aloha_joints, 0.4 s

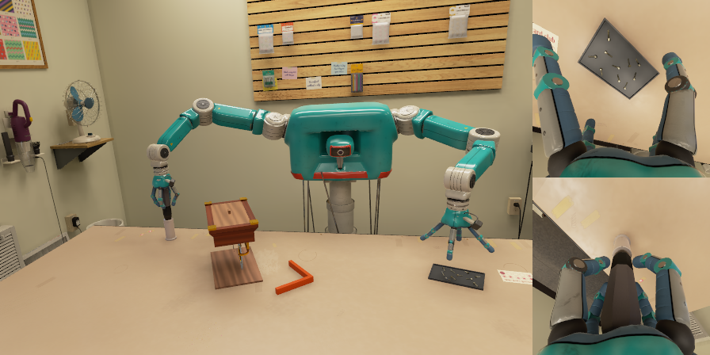R joints 62 108 -96 80 -64 61 -118, 294 -704 155, 0 0 -100, 10 -100 0, 44, tips 0 -29 123, 30 0 123, 0 28 123, -29 0 123. L joints 63 56 -66 79 -98 80 10, 527 336 96, 0 0 -100, 90 -43 0, 126, tips 0 73 123, 96 0 109, 0 -72 123, -93 0 112. Torso joints 452. Base. Camera 1654 -11 643, -95 -19 -27, -17 98 -7
[1.092, 0.972, -1.152, 1.386, -1.719, 1.404, 0.169, 1.00, 0.000, 0.073, 0.123, 0.096, 0.000, 0.109, 0.000, -0.072, 0.123, -0.093, 0.000, 0.112, 1.085, 1.881, -1.671, 1.399, -1.109, 1.070, -2.059, 0.35, 0.000, -0.029, 0.123, 0.030, 0.000, 0.123, 0.000, 0.028, 0.123, -0.029, 0.000, 0.123, 0.452, 0.000, 0.000, 0.000]

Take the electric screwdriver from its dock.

[1.092, 0.972, -1.152, 1.386, -1.719, 1.404, 0.169, 1.00, 0.000, 0.073, 0.123, 0.096, 0.000, 0.109, 0.000, -0.072, 0.124, -0.095, 0.000, 0.109, 1.084, 1.880, -1.672, 1.398, -1.108, 1.068, -2.059, 0.10, 0.000, -0.015, 0.123, 0.016, 0.000, 0.123, 0.000, 0.014, 0.124, -0.015, 0.000, 0.123, 0.452, 0.000, 0.000, 0.000]
